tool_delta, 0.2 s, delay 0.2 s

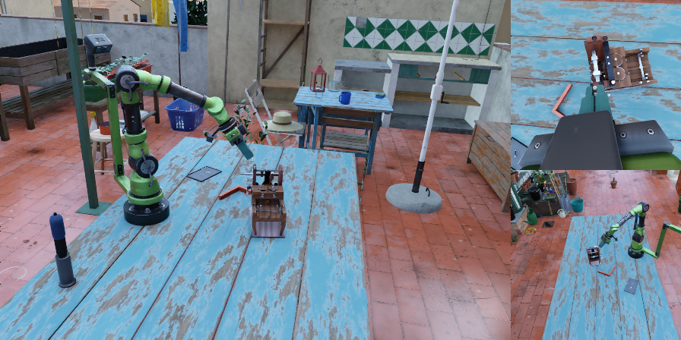R -3 571 1442, 58 82 -2, 5 -6 -100, 6. Camera 811, 2 40 92, 100 -4 0

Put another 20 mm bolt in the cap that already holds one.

R505514509501501502494
